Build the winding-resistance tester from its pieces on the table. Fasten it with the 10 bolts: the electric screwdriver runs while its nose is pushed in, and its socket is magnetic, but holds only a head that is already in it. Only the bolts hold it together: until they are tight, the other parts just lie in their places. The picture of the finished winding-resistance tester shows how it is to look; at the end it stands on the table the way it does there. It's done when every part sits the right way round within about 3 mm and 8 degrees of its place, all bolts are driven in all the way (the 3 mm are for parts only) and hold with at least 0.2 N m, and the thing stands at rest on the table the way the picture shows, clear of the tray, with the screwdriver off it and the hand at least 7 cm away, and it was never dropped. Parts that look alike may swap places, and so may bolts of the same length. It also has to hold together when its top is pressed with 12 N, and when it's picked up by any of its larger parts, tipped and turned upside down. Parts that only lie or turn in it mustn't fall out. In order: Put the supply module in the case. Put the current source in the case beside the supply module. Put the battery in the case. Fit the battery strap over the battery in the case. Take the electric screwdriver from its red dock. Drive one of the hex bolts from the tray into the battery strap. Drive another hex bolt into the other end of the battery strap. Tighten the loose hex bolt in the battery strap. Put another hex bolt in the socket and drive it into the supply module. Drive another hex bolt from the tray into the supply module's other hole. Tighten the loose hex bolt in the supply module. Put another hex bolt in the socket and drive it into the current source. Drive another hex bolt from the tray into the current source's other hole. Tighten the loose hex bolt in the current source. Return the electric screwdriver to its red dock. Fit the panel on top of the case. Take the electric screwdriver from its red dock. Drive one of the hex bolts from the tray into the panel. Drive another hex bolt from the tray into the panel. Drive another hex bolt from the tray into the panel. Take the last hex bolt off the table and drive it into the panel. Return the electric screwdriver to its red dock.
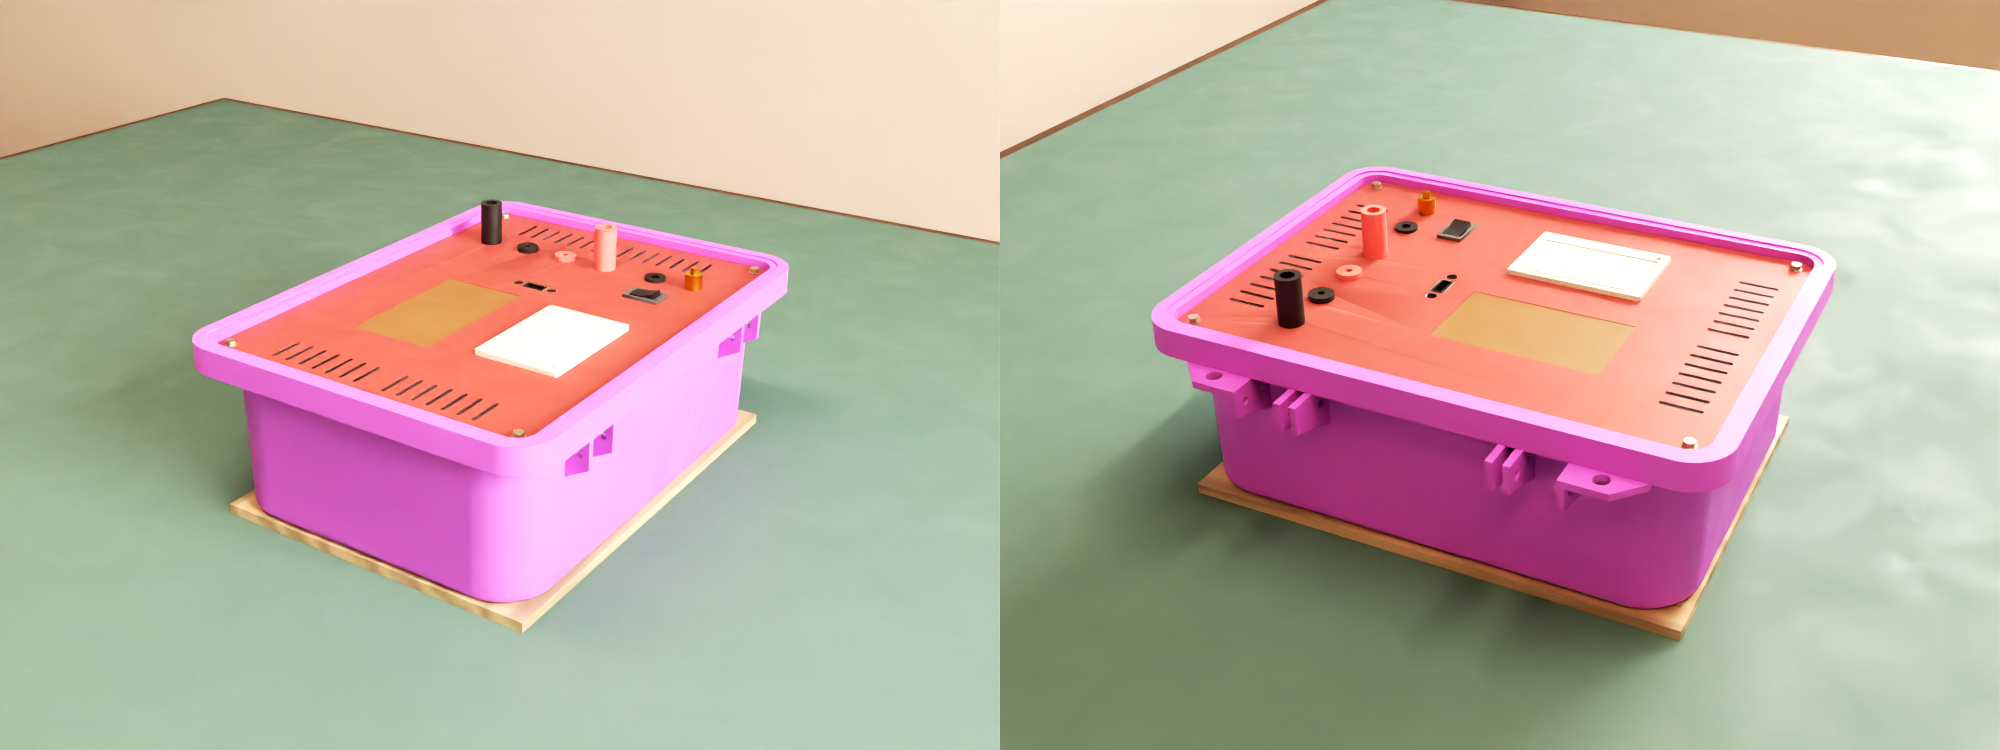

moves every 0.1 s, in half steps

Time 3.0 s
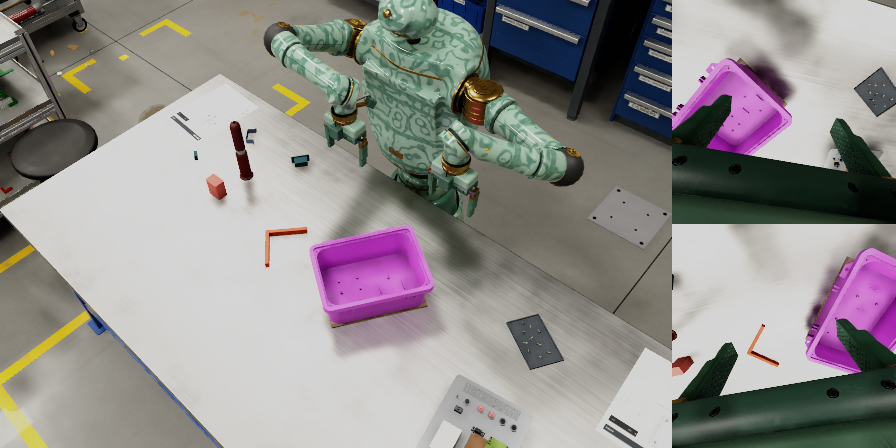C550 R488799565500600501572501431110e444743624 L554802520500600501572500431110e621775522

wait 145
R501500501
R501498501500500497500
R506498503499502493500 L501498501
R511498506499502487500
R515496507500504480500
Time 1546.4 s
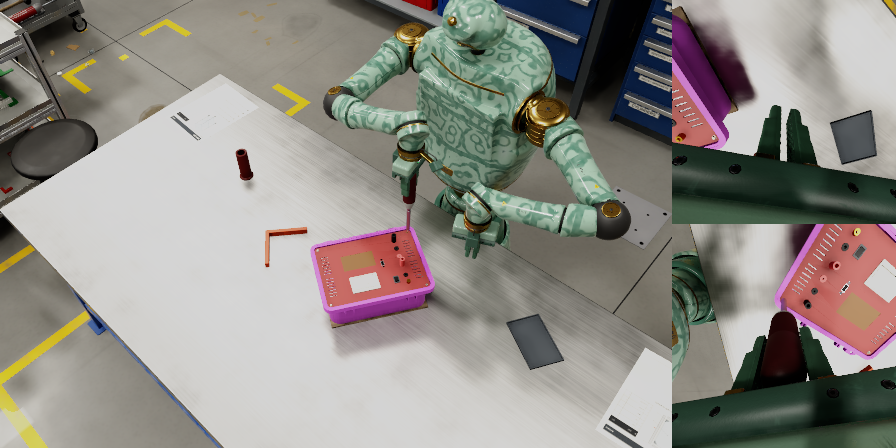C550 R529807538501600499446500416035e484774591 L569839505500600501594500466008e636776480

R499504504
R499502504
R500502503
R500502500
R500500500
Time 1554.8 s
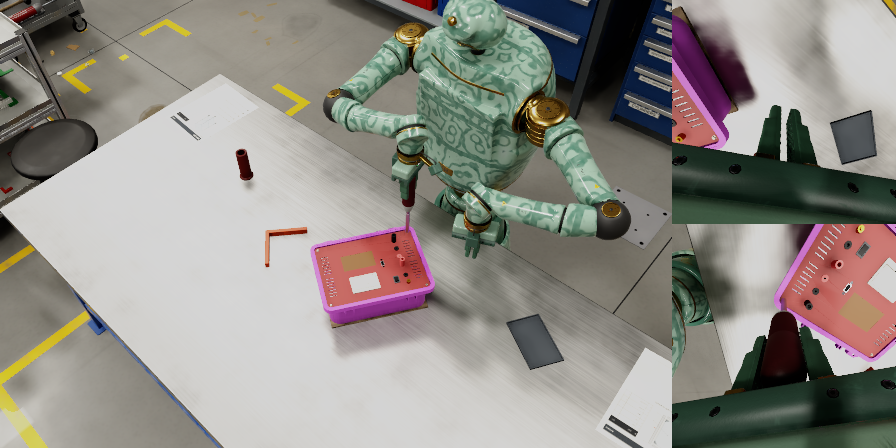C550 R529811538501600499446500416035e483777591 L569839505500600501594500466008e636776480

R500506500
R500506500
hold
hold
hold
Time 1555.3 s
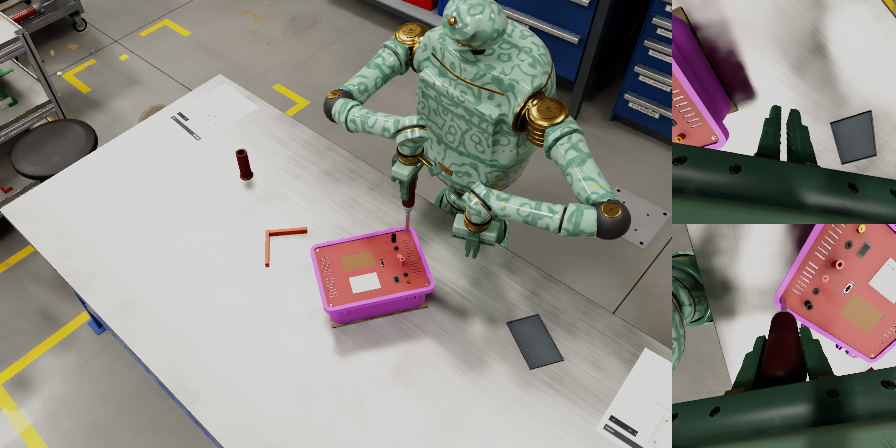C550 R529811538501600499446500416035e484778591 L569839505500600501594500466008e636776480

R500506500
hold
hold
hold
hold
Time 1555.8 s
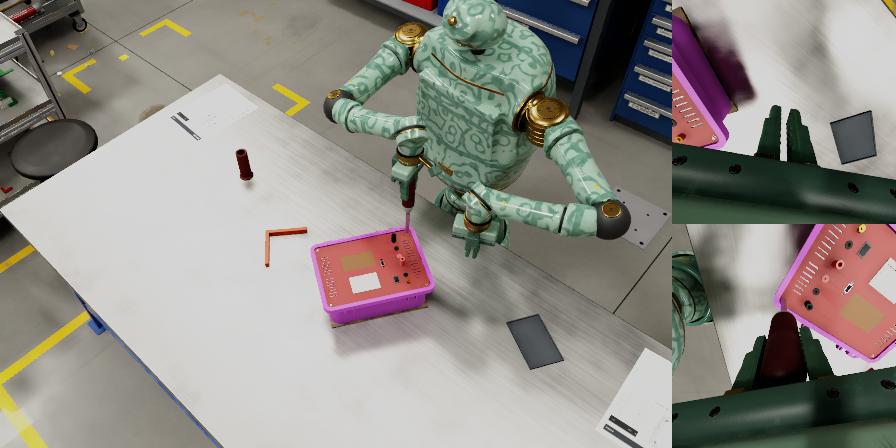C550 R528811538501600499446500416035e484778591 L569839506500600501594500466008e636776480

R500506503
hold
hold
hold
hold
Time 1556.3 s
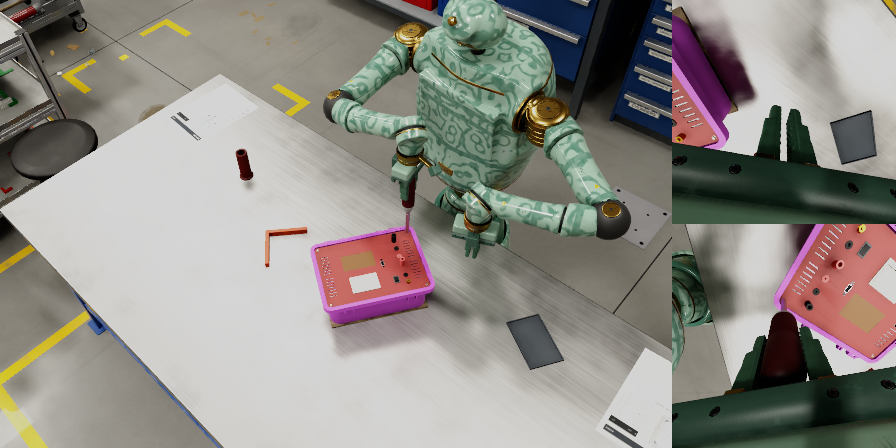C550 R528812538501600499446500416035e483778592 L569839505500600501594500466008e636776480

hold
hold
R500506500
hold
hold
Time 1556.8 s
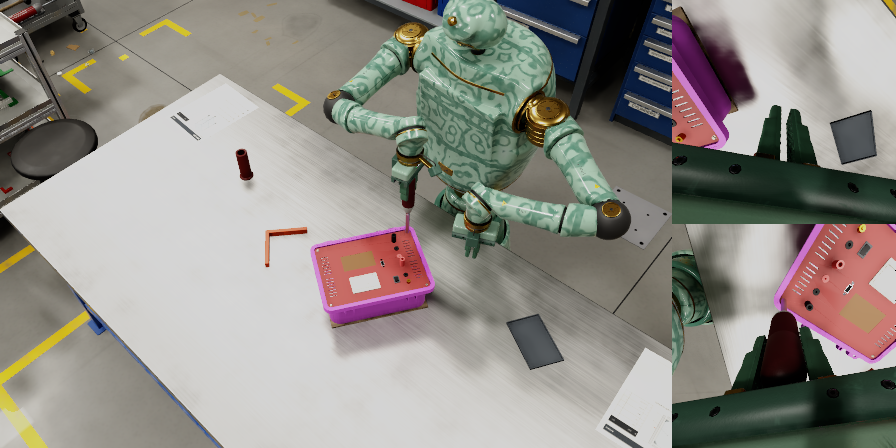C550 R528812538501600499446500416035e484778592 L569839505500600501594500466008e636776480

hold
hold
R500506500
hold
hold
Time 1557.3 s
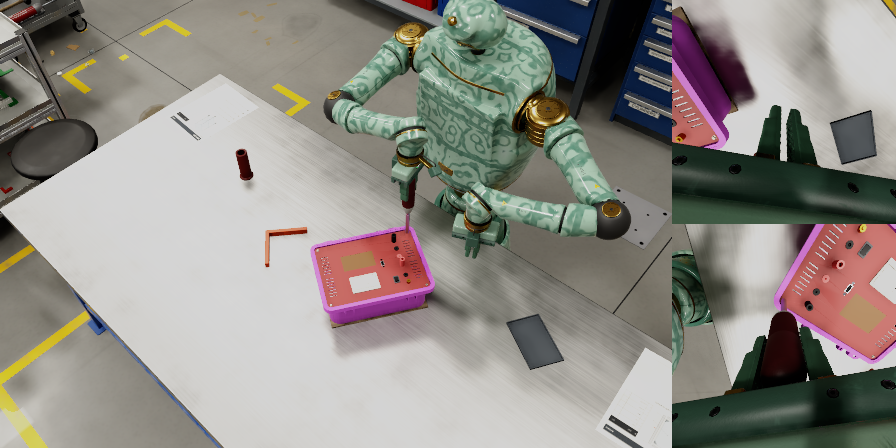C550 R528812538501600499446500416035e484778591 L569839506500600501594500466008e636776480

hold
hold
hold
hold
hold
